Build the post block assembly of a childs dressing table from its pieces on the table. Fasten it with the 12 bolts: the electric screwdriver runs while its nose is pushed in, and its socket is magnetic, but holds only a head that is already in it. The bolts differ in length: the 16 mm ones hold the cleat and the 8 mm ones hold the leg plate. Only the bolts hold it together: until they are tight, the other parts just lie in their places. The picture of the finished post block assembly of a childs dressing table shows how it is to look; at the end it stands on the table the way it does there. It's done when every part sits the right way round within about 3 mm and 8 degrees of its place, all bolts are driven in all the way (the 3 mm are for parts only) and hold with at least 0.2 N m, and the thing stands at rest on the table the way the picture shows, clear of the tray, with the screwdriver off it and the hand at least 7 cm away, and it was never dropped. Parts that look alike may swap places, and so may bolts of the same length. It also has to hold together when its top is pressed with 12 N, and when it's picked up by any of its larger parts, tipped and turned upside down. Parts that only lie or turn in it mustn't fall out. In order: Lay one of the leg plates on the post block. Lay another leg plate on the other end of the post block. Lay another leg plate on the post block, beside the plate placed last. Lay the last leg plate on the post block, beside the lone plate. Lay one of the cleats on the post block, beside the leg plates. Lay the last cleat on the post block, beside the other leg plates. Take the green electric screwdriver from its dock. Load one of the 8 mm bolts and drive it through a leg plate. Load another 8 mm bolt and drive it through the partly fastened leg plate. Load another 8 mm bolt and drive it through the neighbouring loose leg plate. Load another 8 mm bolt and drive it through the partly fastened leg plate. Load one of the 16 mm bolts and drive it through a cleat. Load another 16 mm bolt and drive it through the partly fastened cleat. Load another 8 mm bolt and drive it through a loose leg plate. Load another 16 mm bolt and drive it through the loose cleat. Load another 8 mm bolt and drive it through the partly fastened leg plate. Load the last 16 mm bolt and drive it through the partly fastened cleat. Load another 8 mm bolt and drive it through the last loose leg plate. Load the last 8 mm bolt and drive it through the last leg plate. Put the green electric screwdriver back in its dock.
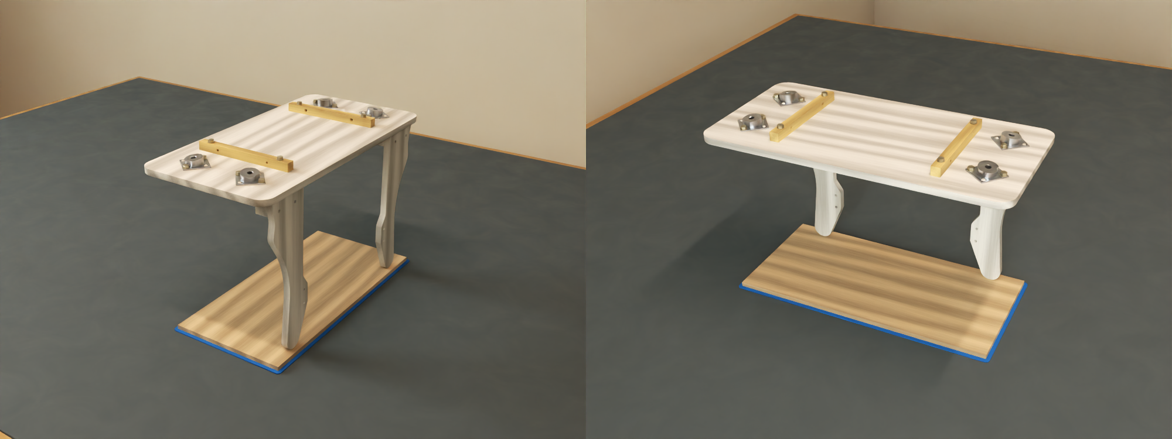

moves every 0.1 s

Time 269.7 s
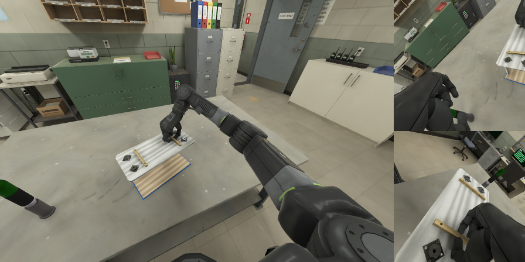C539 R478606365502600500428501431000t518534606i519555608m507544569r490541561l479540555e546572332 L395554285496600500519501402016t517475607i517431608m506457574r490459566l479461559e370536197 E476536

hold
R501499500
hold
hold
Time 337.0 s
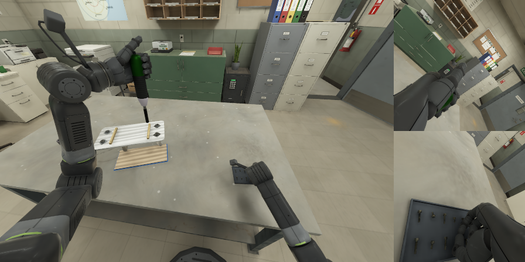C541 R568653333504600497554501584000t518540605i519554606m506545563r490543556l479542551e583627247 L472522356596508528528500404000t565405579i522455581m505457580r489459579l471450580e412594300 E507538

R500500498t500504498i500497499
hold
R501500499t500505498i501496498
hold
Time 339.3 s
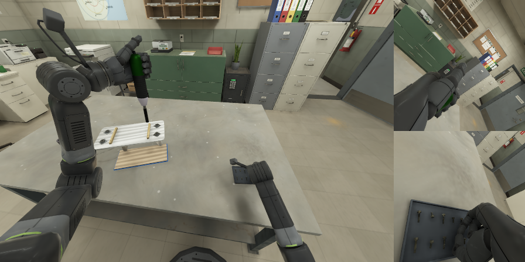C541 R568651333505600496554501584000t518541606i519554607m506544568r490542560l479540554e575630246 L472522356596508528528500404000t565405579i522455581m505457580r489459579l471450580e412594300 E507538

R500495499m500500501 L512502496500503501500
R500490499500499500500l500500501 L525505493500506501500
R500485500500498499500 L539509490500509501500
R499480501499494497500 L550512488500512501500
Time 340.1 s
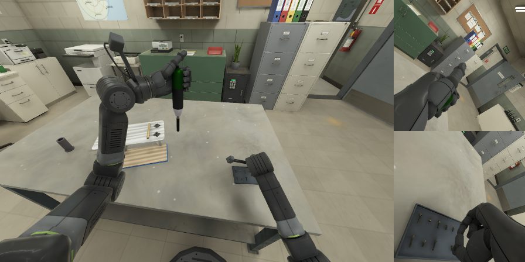C541 R567639335519598493533500594000t518541606i519554607m506543568r490542561l479540555e578626252 L504532348600508501501500400000t565405579i522455581m505457580r489459579l471450580e427599302 E507538

R492480505496479486500 L555514486500513500500
R492482503496480485500m500500501 L556515486500513501500
R491484500497483483500 L556515486500513501500e524503501
R491487497499486480500 L555515487500513501500e515497504
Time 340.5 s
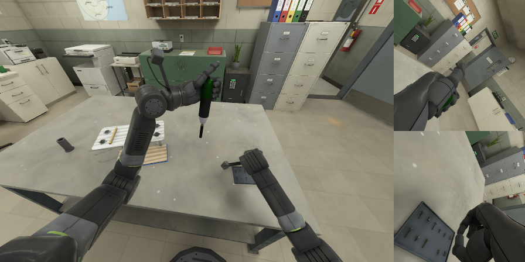C541 R565633336542591497508500600000t518541606i519554607m506543569r490542561l479540555e582623257 L526538342598508482482500402000t565405579i522455581m505457580r489459579l471450580e438602302 E507538

R491489494501489478500 L553514487500513501500e505489508
R492491492502490477500 L547513488500512501500r500500496e499484512
R492490491503491476500 L535508491500508501500e499486510
R491491491503491476500 L521505495500505501500
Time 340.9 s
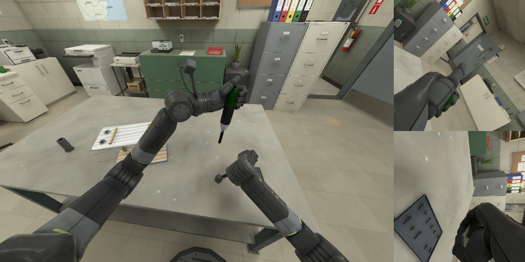C541 R564629333568573507494497600000t518541606i519554607m506543569r490542561l479540555e584621259 L543544338594508468468499405000t565405579i522455581m505457580r489459579l471450580e440598305 E507538

R492491491502491476500 L509500497
R492492491502490476500 L501499499
R493491490502490475500
R493492491502491476500e510494503
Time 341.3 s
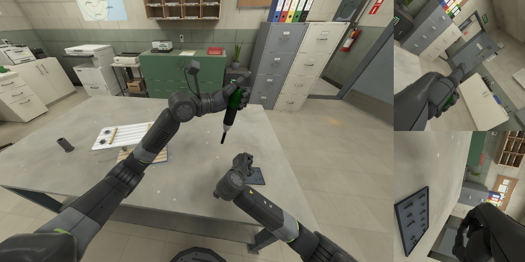C541 R562625331587546519480498598000t518541606i519554607m506543569r490542561l479540555e587620259 L545544338594508467467499406000t565405579i522455581m505457580r489459579l471450580e441597306 E507538

R494492491502492477500
R495494493502493481500
R497495495501494486500e504500497 L499498499501500501500
R498497497501496492500
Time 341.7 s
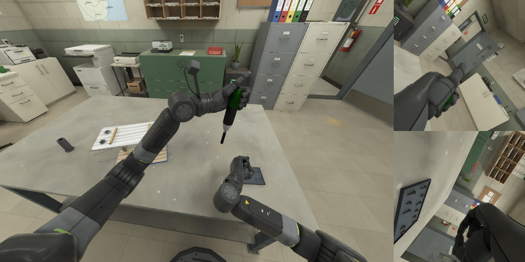C541 R561622329593524528471502596000t518541606i519554607m506543569r490542561l479540555e590618260 L544544338594508467467500406000t565405579i522455581m505457580r489459579l471450580e441597306 E507538

R498498497500499496500
hold
hold
hold
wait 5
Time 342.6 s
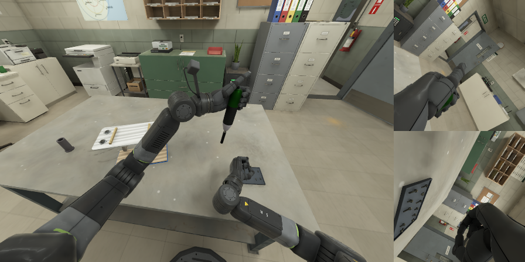C541 R561621329593522528471503596000t518541606i519554607m506543569r490542561l479540555e590618259 L544544338594508467467500406000t565405579i522455581m505457580r489459579l471450580e441597306 E507538

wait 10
L502498498e498498501
L508499497501499499500e499496502
L517500495501497498500e501494504
L531502492502495497500e512497503
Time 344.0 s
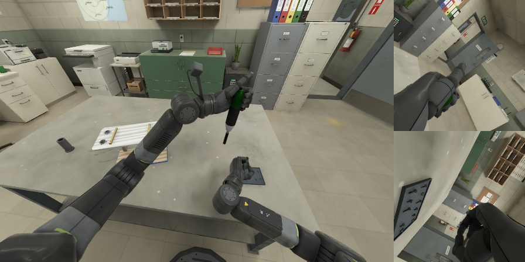C541 R561621329593522528471503596000t518541606i519554607m506543569r490542561l479540555e590618259 L548544337595506469468501405000t565405579i522455581m505457580r489459579l471450580e441596307 E507538

L542503489502493496500e531506497
L548506487502493495500
L547510486502494496500
L542515488502495497500e539516483
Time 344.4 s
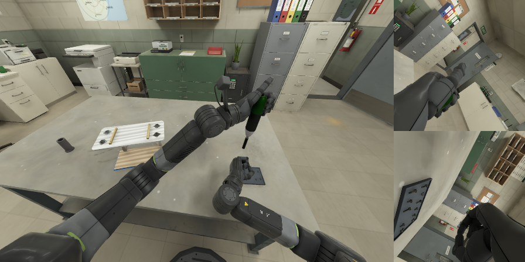C541 R561621329593522528471503596000t518541606i519554607m506543569r490542561l479540555e589618259 L565547334597501476476505403000t565405579i522455581m505457580r489459579l471450580e456600303 E507538

L535519490e524508489
L529523492e512502496
L523523494500499500500e505499500
L516524496e500500501
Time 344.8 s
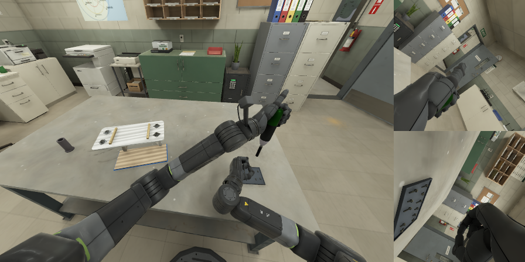C541 R561621329593522528471503596000t518541606i519554607m506543569r490542561l479540555e589618259 L578556331598499479479506402000t565405579i522455581m505457580r489459579l471450580e462602300 E507538

L509522497e497501500
L503522498e493502499
L500521499
L498519499
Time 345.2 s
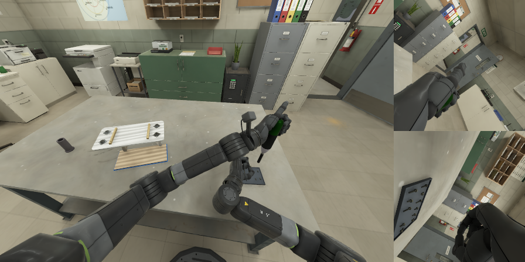C541 R561621329593522528471503596000t518541606i519554607m506543569r490542561l479540555e589618259 L581565330598499480480506402000t565405579i522455581m505457580r489459579l471450580e461604299 E507538

L499517499
L499512499
L499508499
hold
